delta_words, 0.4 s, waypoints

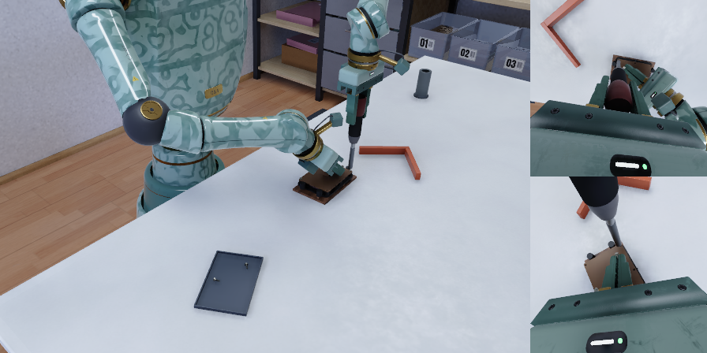R 174 644 998, 59 71 39, 55 0 -83, 2. L 207 509 1014, -1 100 0, -67 0 -75, 34. Base. Camera 1446, 0 55 83, 100 0 0

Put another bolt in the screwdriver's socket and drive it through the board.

R down 2 tipaway 0 close 2 L near 2 close 10 B500500500
